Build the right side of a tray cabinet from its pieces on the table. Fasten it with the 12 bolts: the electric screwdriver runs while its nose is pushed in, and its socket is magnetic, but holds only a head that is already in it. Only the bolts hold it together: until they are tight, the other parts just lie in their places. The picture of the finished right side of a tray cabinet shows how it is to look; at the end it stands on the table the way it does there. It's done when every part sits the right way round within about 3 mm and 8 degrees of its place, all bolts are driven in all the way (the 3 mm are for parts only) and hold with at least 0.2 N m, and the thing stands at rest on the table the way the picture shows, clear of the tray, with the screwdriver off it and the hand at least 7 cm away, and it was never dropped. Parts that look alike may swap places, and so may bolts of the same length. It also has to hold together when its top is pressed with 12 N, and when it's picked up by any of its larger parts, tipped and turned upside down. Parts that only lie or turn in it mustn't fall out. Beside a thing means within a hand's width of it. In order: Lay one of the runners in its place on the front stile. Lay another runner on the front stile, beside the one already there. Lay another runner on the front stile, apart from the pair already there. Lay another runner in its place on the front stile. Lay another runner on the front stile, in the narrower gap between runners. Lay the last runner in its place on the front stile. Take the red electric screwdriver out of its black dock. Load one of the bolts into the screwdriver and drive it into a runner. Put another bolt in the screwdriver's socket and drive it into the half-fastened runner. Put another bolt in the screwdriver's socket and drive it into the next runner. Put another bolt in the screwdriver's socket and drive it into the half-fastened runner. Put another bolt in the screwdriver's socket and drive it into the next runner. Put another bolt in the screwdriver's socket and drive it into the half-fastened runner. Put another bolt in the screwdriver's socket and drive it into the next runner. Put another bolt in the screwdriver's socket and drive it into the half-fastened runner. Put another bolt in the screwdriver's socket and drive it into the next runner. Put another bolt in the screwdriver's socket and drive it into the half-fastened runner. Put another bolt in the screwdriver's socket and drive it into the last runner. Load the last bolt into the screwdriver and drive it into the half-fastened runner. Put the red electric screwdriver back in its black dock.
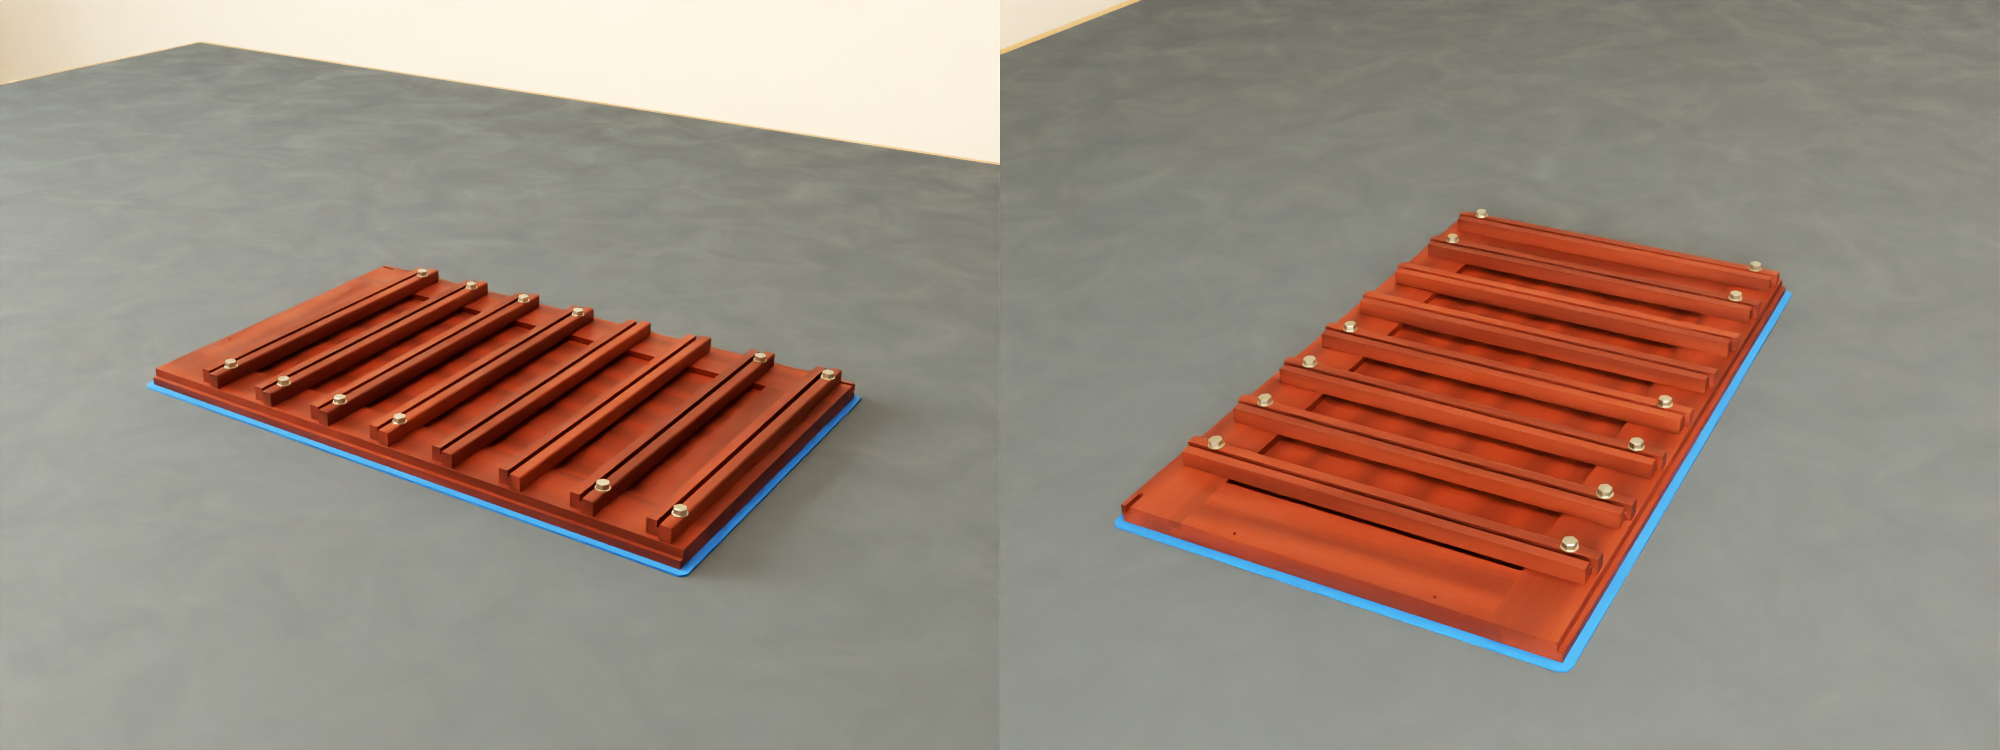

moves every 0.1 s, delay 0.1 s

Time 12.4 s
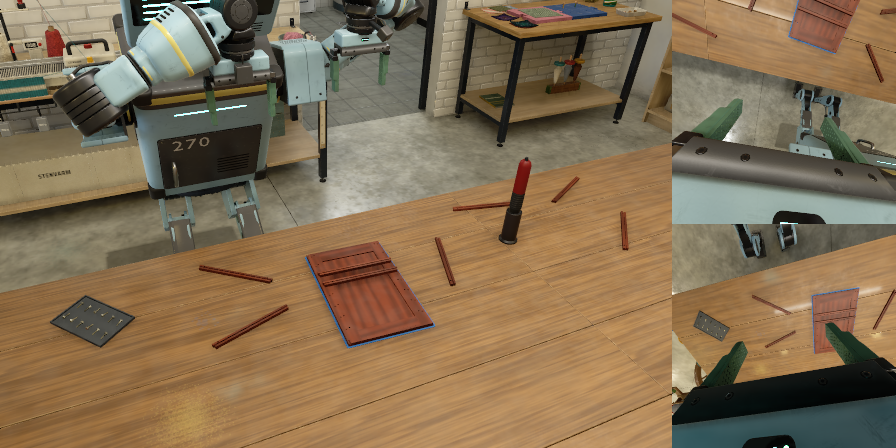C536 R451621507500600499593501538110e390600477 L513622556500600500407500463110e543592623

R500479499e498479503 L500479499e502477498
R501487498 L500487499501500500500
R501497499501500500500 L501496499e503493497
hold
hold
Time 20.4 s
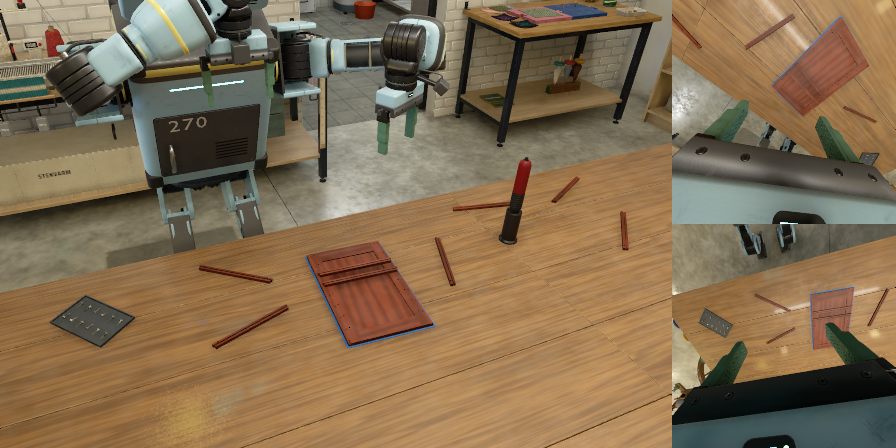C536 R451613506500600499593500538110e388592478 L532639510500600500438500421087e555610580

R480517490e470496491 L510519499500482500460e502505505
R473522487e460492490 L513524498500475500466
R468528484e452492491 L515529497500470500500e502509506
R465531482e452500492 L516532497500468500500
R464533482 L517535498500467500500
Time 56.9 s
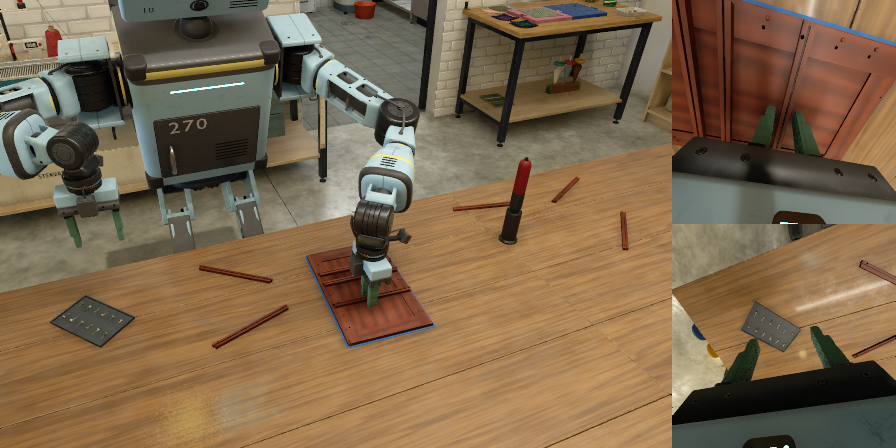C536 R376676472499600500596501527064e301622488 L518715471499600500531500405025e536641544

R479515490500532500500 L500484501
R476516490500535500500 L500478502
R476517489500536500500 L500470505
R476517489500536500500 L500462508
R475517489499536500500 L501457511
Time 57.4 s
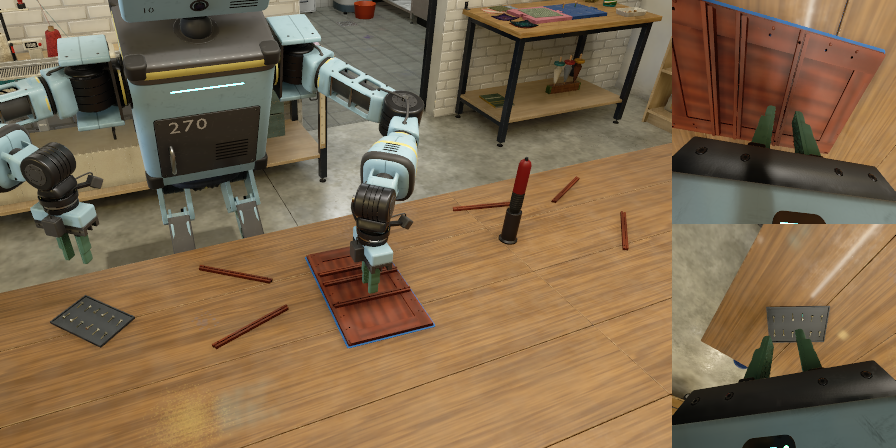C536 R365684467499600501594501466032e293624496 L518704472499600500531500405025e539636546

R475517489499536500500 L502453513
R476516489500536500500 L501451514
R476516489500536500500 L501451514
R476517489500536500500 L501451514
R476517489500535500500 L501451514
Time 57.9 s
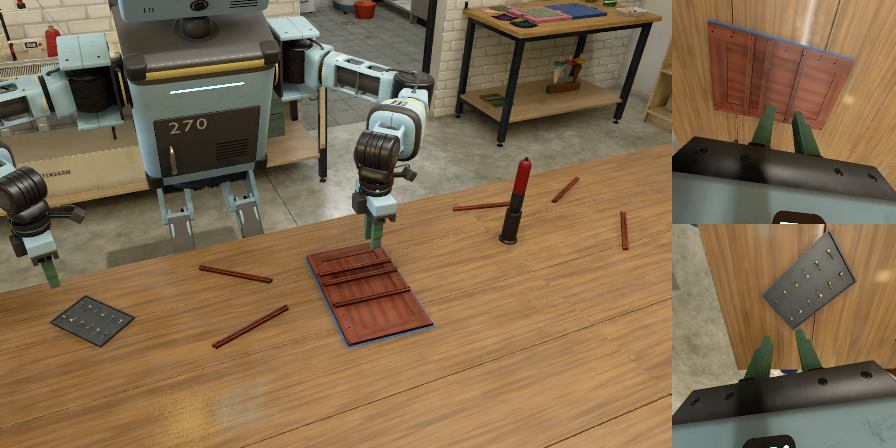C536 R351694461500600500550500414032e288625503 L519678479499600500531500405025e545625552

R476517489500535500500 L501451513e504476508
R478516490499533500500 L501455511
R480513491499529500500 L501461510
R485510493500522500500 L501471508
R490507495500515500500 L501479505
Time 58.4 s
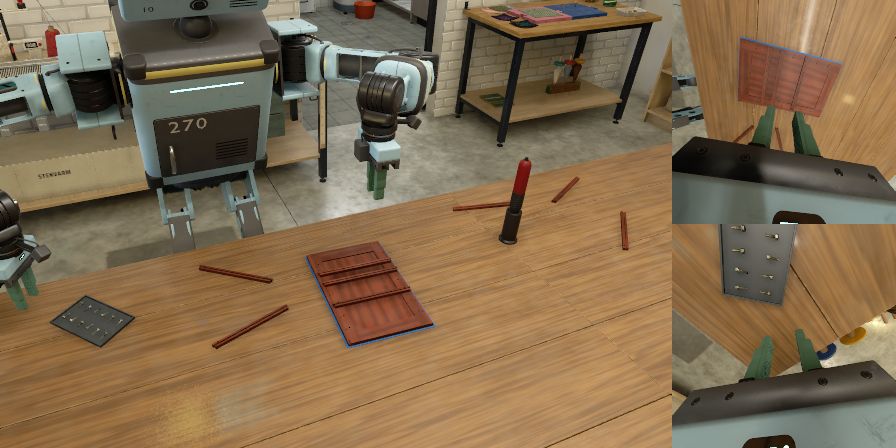C536 R338703456500600500489500401032e285625507 L520653486499600500531500405025e547614557

R495504498500508500500 L501489503
hold
R500500500
hold
hold
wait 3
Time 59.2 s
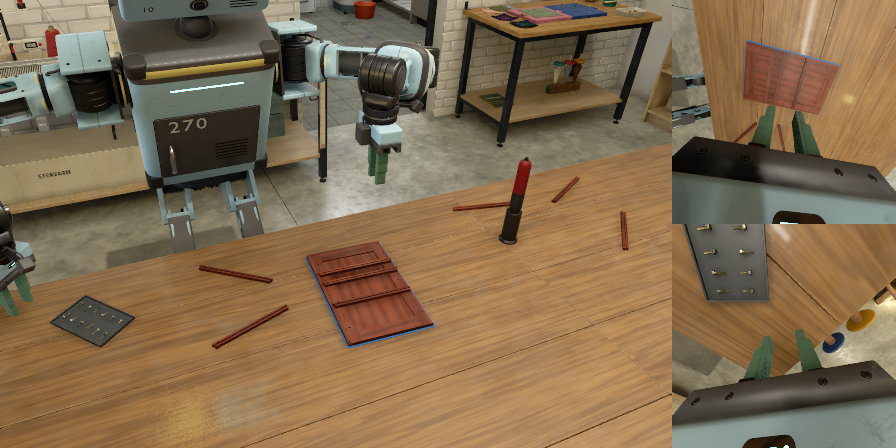C536 R335705454500600500474500403032e285625508 L520647487499600500531500405025e547611557

hold
B500501500
B500504500
B500507500
B500510499
B500512499
B501515500
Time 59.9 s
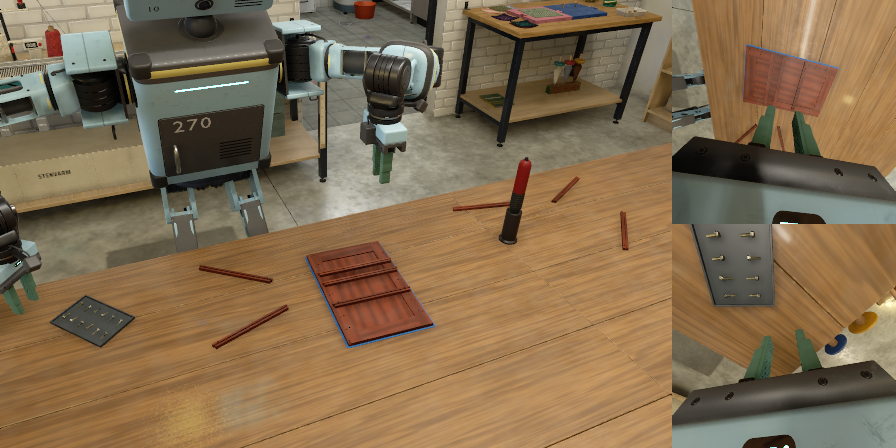C536 R338705456500600500474500403032e288625509 L523647488499600500531500405025e550611558

B501518500
B501521499
B500523499
B500525499
B501527499
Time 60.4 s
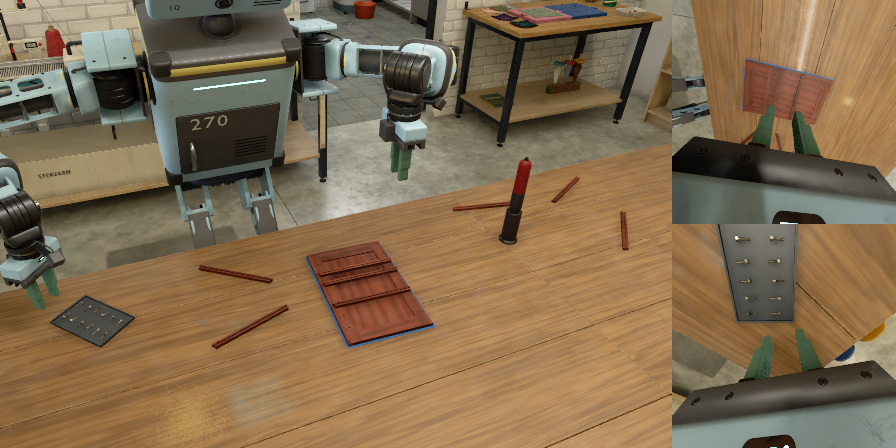C536 R349705460500600500474500403032e297625513 L533647492499600500531500405025e560611561

B501529499
B501531499
B501532498
B501534498
B500536499
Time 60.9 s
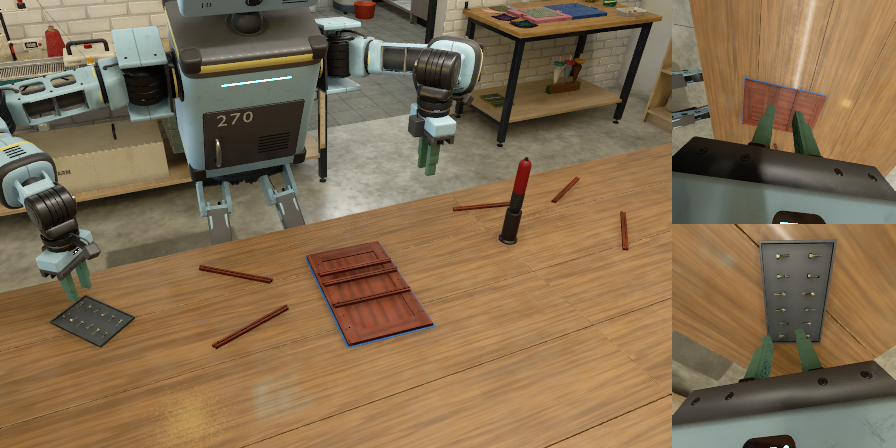C536 R364705466500600500473500404032e312625519 L549647497499600500530500405025e575611566

B501537499
B501537498
B501538498
B501538499
B501539499
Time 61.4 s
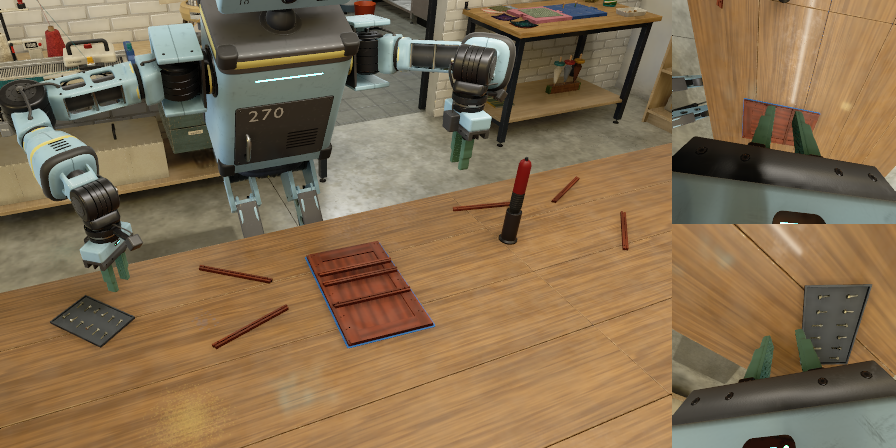C536 R383705473500600500473500404032e331625527 L568647504499600500529500404025e594611572

B501539498
B501539498
B501538498
B501537499
B501537499
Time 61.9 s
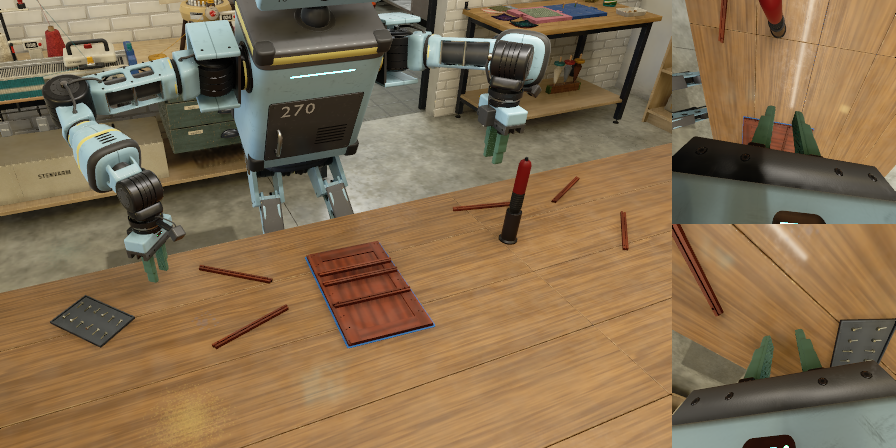C536 R402705481500600500472500404032e351625535 L587647510499600500529500404025e614611579

B501536499
B501535498
B501533498
B500531499
B500530499
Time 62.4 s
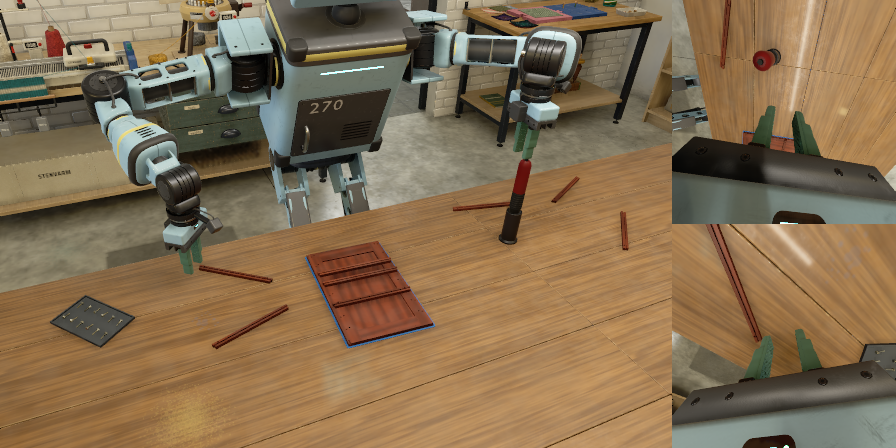C536 R420704488500600500472500404032e369625542 L605647516499600500528500404025e633611584

B501528499
B501526499
B501523499
B500521499
B500519499
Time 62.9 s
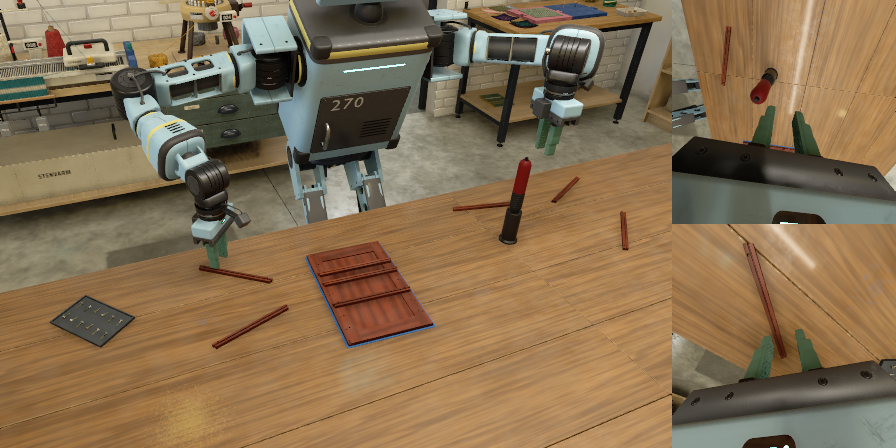C536 R433704493500600500471500404032e383625547 L619647520499600500528500404025e647611589

B500516499
B501513500
B501511500
B500508500
B500505500
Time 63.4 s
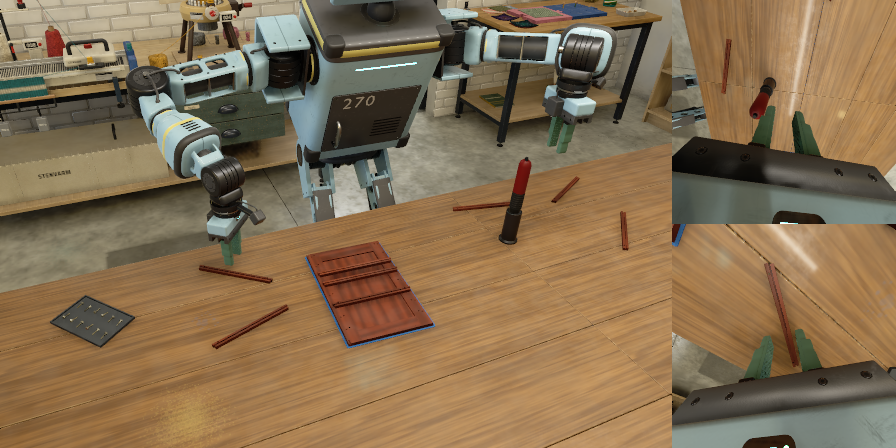C536 R440705495500600500471500404032e391625550 L626647522499600500528500404025e655611591

hold
hold
hold
hold
hold
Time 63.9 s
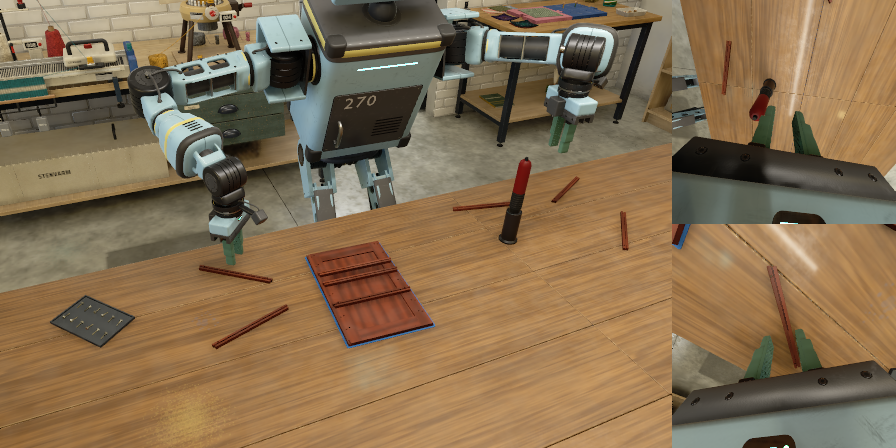C536 R441705495500600500471500404032e392625551 L626647523499600500528500404025e656611592

hold
hold
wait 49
R500503499
R501508498
R501513498500499500500
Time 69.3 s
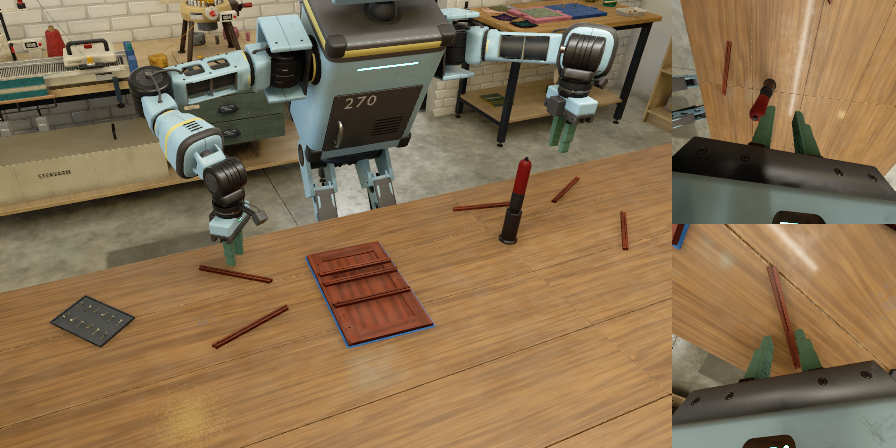C536 R441706495500600500471500404032e392625551 L627647523499600500528500404025e656611592

R501517498
R501519498500499500500
R501518498
R500514498
R500509499
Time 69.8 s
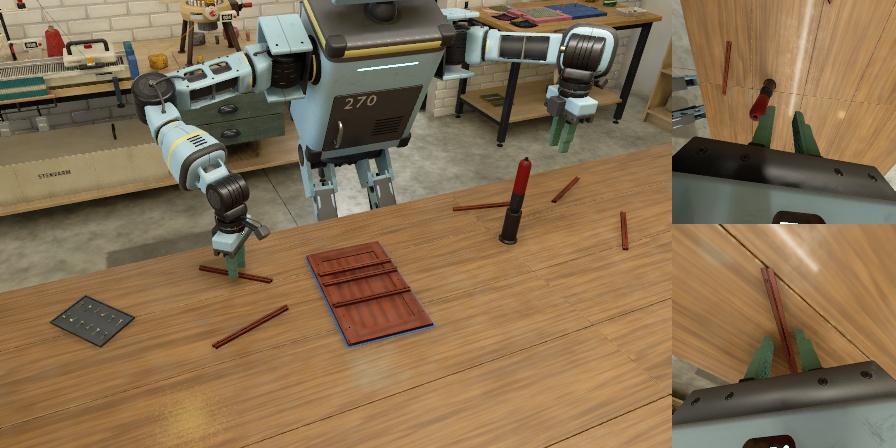C536 R442715494500600501473501404032e394628547 L627647523499600500528500404025e656611592

R500505500
hold
hold
R500500500500499500468
hold
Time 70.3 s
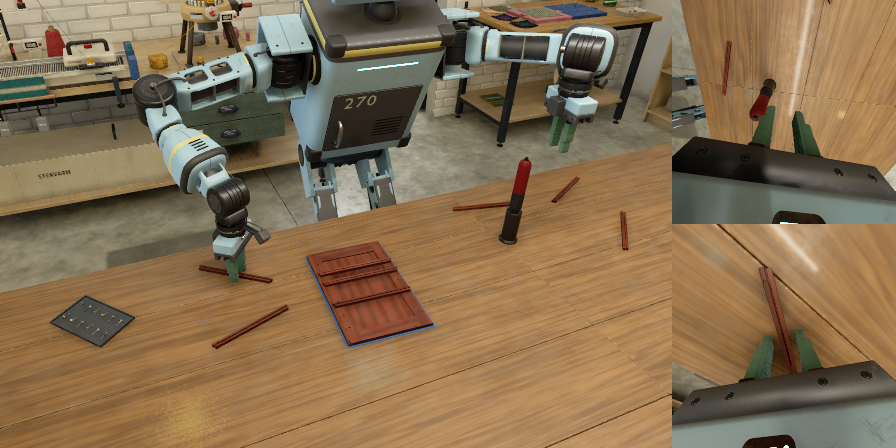C536 R442717494500600500473500404031e395629547 L627647523499600500528500404025e656611592

R500500500500500500500
hold
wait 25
R500499500
R500497500
R500493500
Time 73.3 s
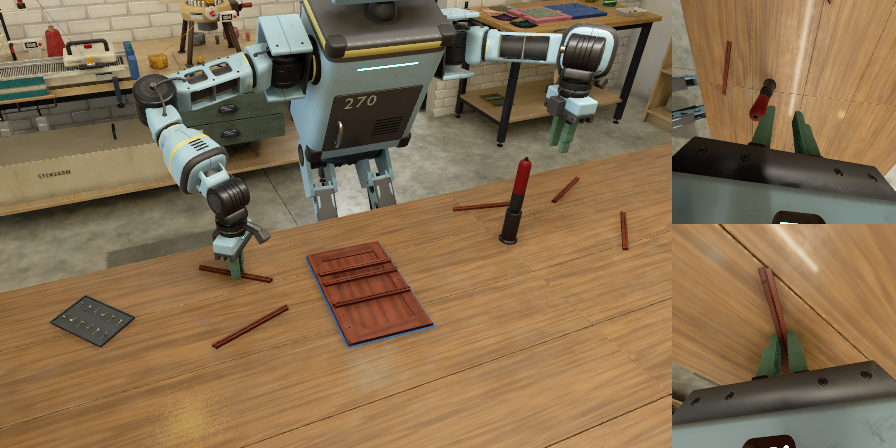C536 R442716494500600500473500404011e395629547 L627647523499600500528500404025e656611592

R500487500
R502483500
R509482499500498500500
R516483497500496500500
R527487496501494500500
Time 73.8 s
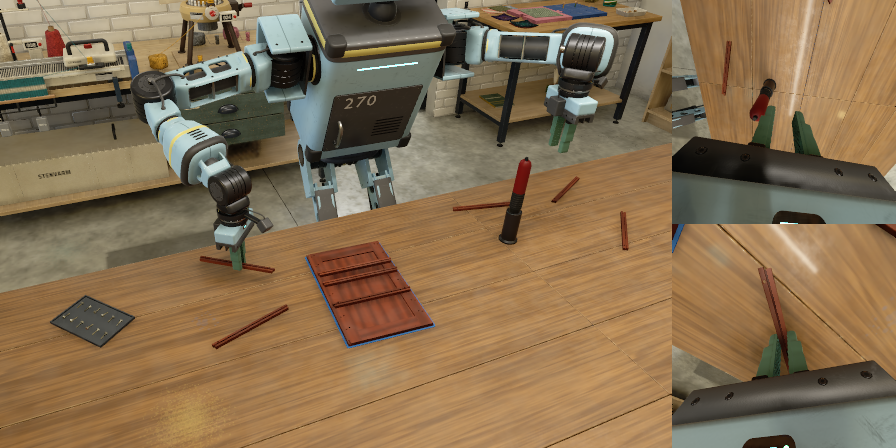C536 R444708494500600500475500403011e394627548 L626647523499600500528500404025e656611592

R537492494500492500500
R544497493500491500500
R549500493500490500500e527509469
R550501492500489500500
R550500492500489500500
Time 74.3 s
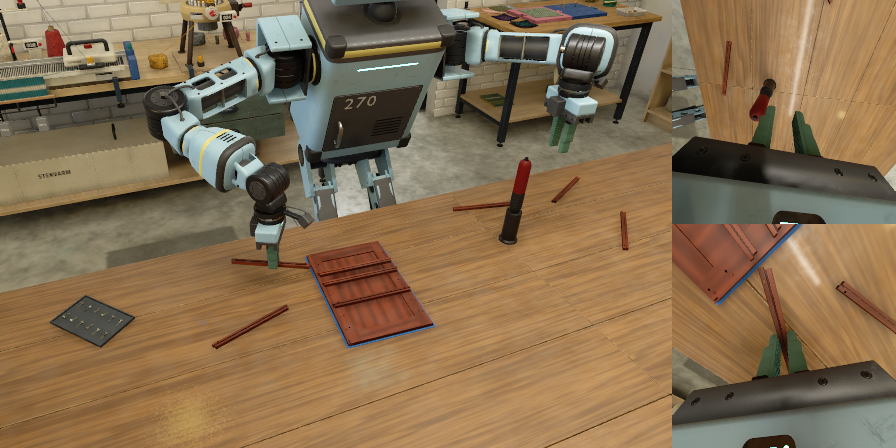C536 R467706490500600501492501400011e404631535 L626647523499600500528501404025e656612592

R551500492499489500500
R551501492499489500500
R551501492500489500500
R551500492500489500500
R550499492500489500500
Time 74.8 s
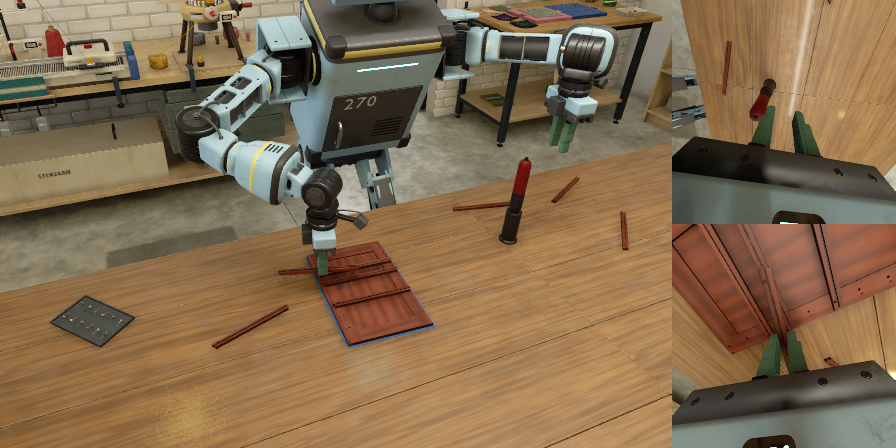C536 R495706485500600501513501401011e424637520 L627647523499600500528500404025e656612592

R548500493499490499500e543502484
R542504494499491499500
R533507495499493500500
R522511497500495500500
R514511498500497500500
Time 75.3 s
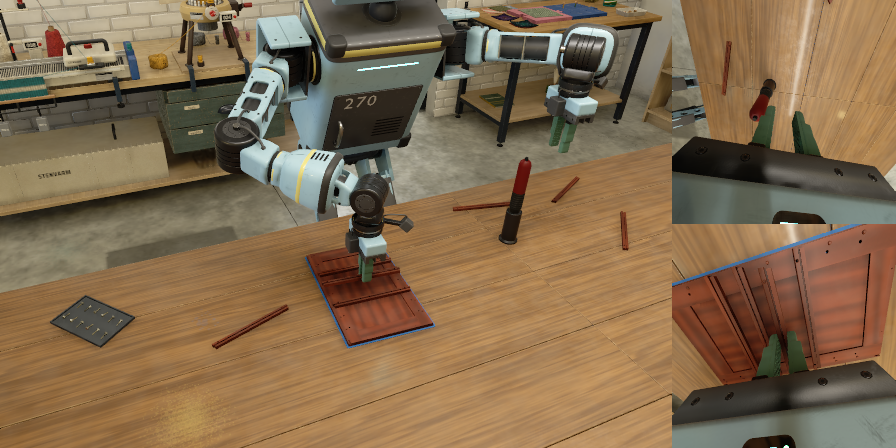C536 R517708481500600500530500404011e446639511 L627647523499600500528500404025e656611592

R506509499
R501506500
R499504500
hold
hold
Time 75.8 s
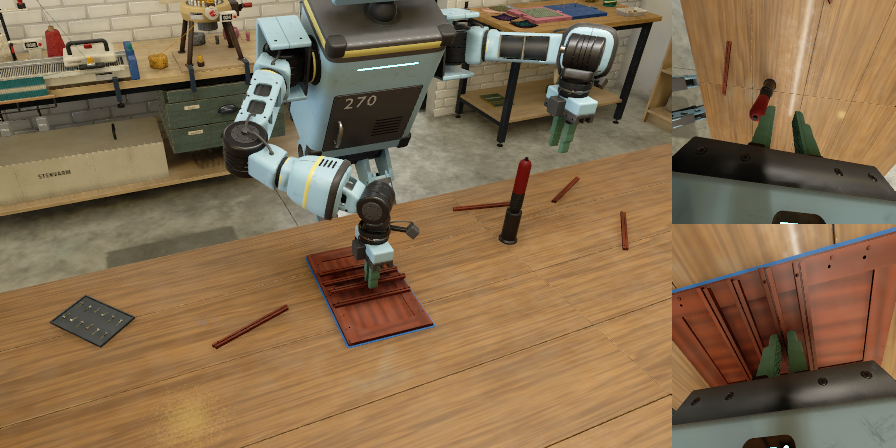C536 R520712481500600500531500405011e450641511 L626647523499600500528500404025e656611592

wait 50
R499502501
R498504502
R498507501
R499508500
R500506500
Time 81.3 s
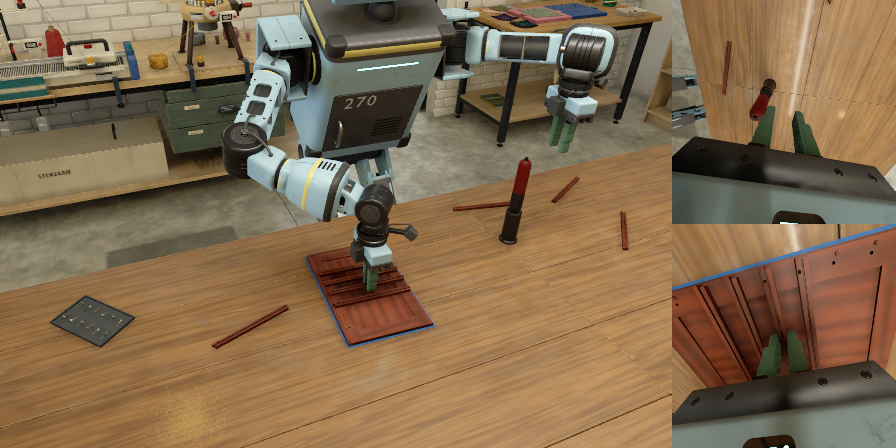C536 R519714481500600500531500405011e450642511 L626647523499600500528500404025e656611592

R500505500500500500500
hold
hold
hold
R500504500
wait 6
Re499511504
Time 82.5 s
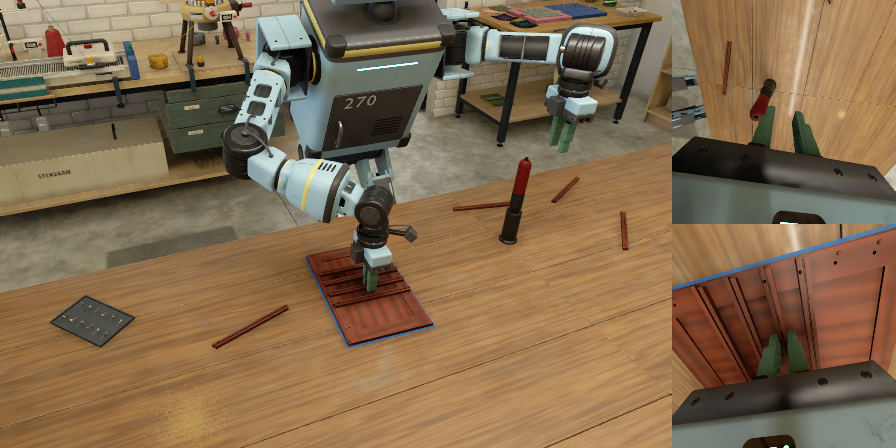C536 R519714481500600500531500405011e450643511 L626647523499600500528500404025e656611592

hold
hold
hold
hold
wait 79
R500504500501500500515 L500500500500500500507
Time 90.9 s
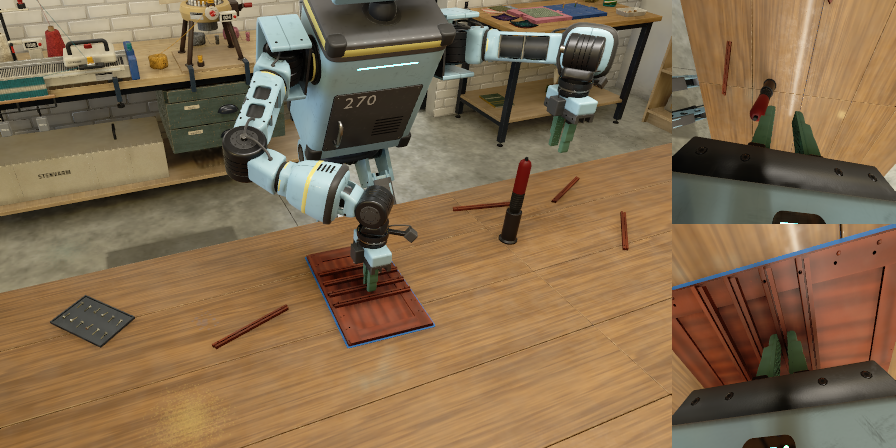C536 R519714481500600500531500405011e450645512 L626647523499600500528500404025e656611592

R500504500501500500514 L498500503
R500501500 L495500507500501500500
R500497500 L490499515500502500500
R500493500 L485499523500503500500
R499488500 L480500531500503500500
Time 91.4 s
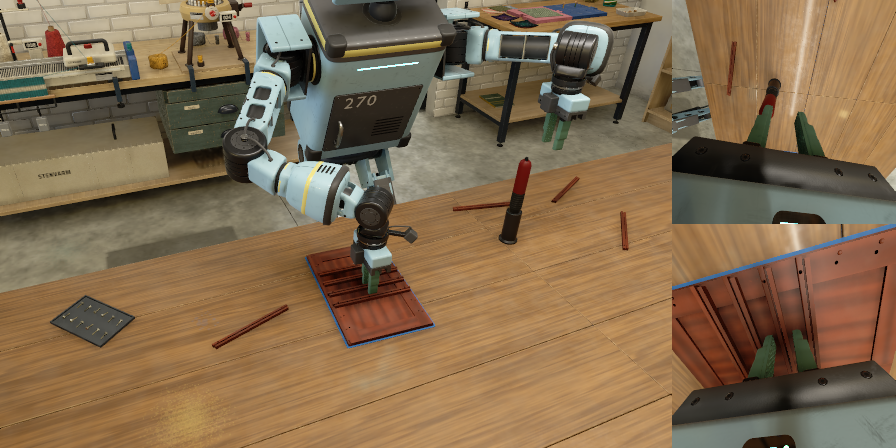C536 R519714481500600501531501405025e450645512 L623646528499600500526500403032e657612594

R498486500 L476500538500503500500
R494481499 L474500541
R488475499 L473500542501502500500
R481472498 L474502541501503501500e505497514
R475470496500500500500e476485503 L474503539501503501500
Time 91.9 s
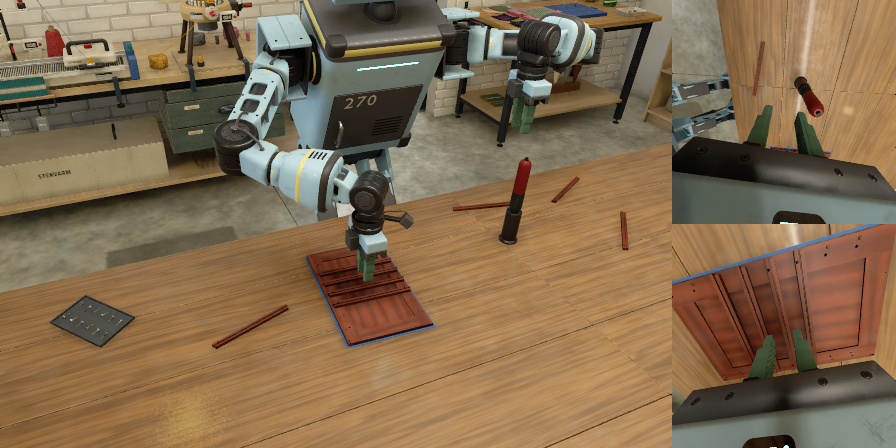C536 R515703481500600501531501405025e446641512 L610646549500600499521500402032e661612603

R473471496 L477509534
R476473495 L482516527500501500500
R481486499 L489530519501501500500
R488487497 L494537510
R494494499 L497544504501501501500
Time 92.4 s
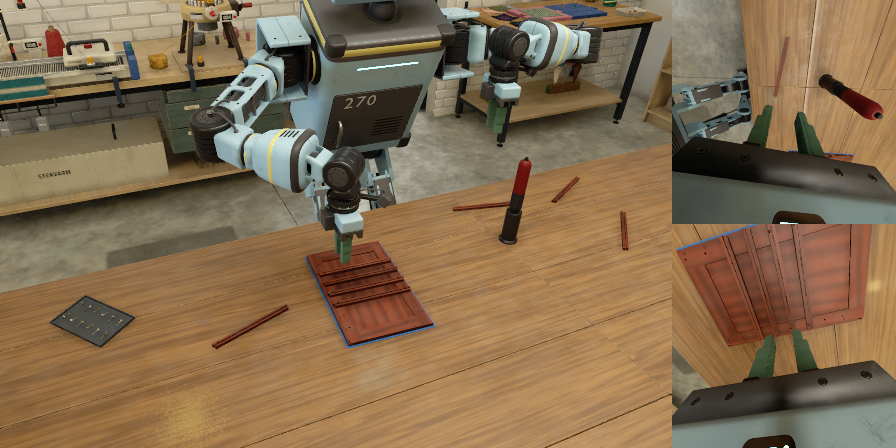C536 R503690479500600500531500405025e434634514 L601657565500600500518500402032e663613608

R498498500 L499548501500501501500
L500549501
L501548501500501500500
L501548500
L501548499e498520502
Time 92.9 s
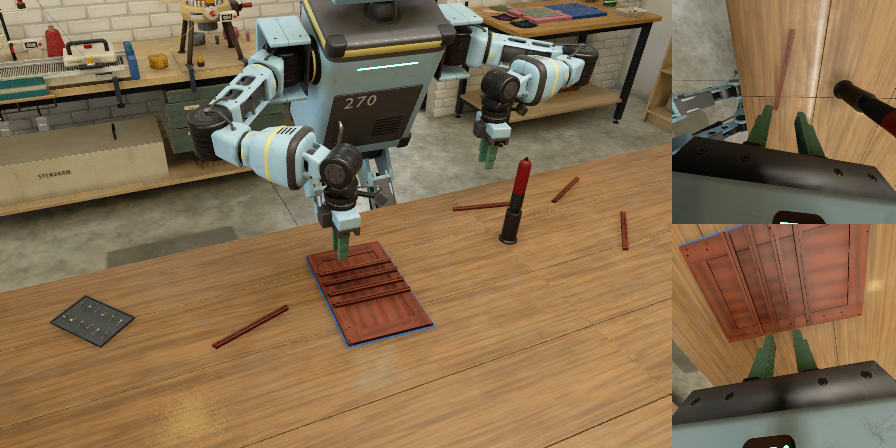C536 R502689479500600501531501405025e433633515 L601683566499600501516501401032e664627609

L500543500
L500536500499501500500
L499526500
L500517500
L500509500
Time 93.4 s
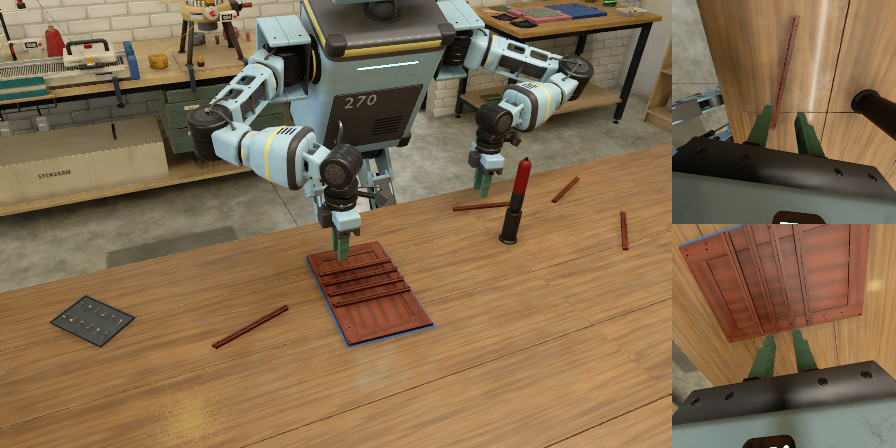C536 R502689479500600501531501405025e433633515 L600703565499600501515501401032e663636610

hold
hold
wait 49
L501502501
L503505503
L505509504
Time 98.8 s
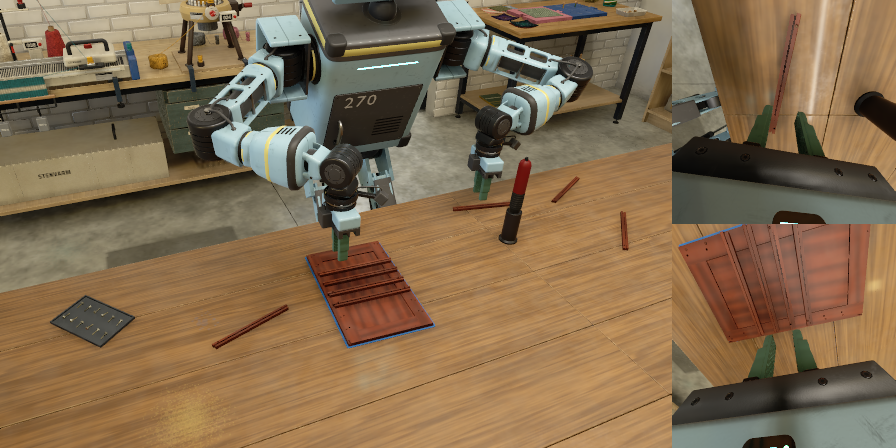C536 R502689479500600501531501405025e433633515 L601705566499600500516500401032e662637610

L506513505500499500500
L505516506
L505517505
L504515504
L502512502500499500500
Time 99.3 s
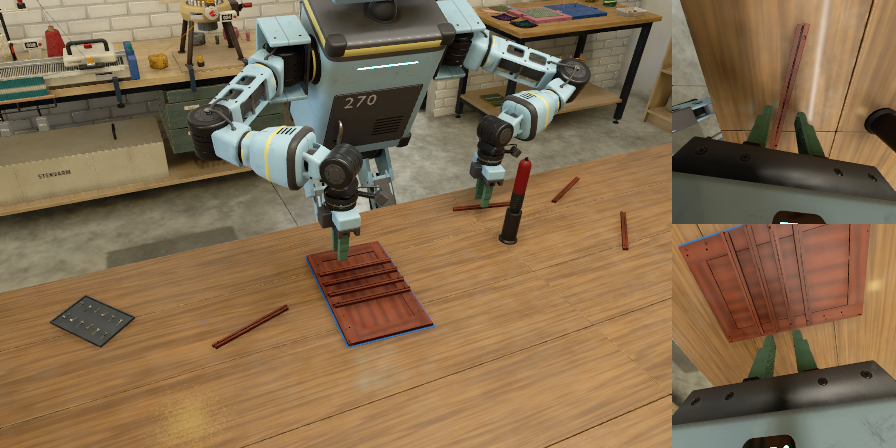C536 R502689479500600501531501405025e433633515 L604713568499600500516501401032e663640614

L501509501
L500506500
L500503500
hold
hold
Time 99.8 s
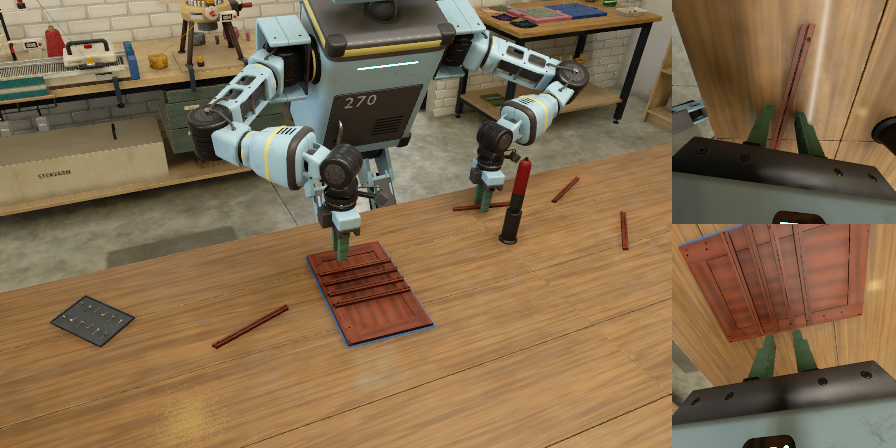C536 R502689479500600501531501405025e433633515 L604717569499600500517501402032e663642615

L500500500500500500468
hold
hold
hold
hold
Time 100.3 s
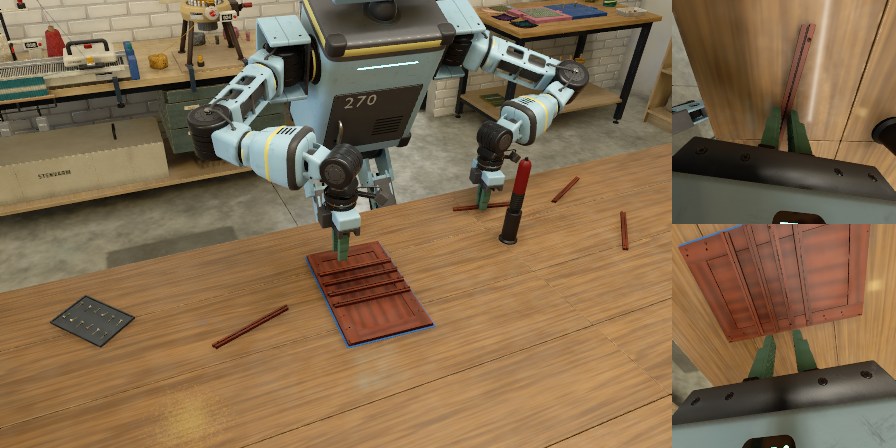C536 R502689479500600501531501405025e433633515 L604717569499600500517501402011e663642615

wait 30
L500498500
L500495500e501495498
L500490500
L500484500
L501476499
L503468498
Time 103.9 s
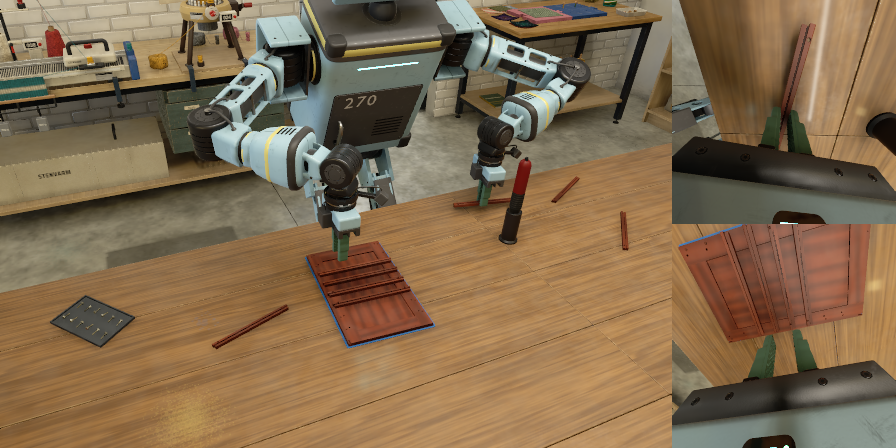C536 R502689479500600501531501405025e433633515 L604712569499600500517500402011e663639615

L506462496
L509457495
L511453494
L511450493e503476503
L511450492
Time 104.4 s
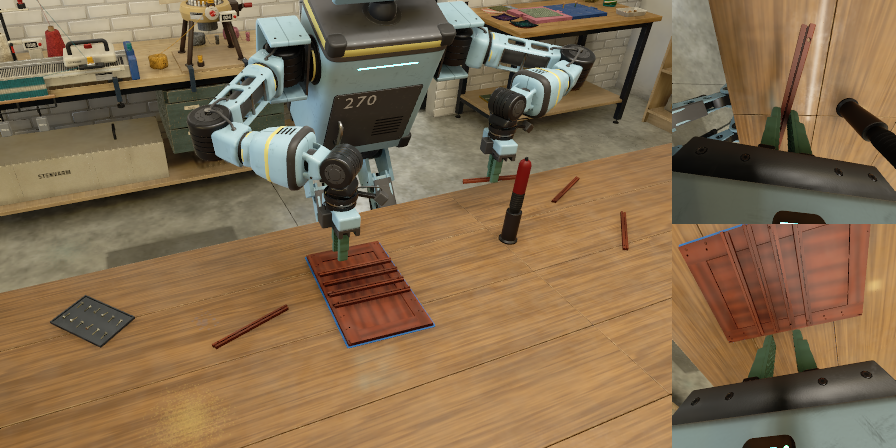C536 R502689479500600501531501405025e433633515 L608690566499600500517500402011e666630618

L513450492
L513450492
R500500500 L512450491
L511453492e499480496
L510459494
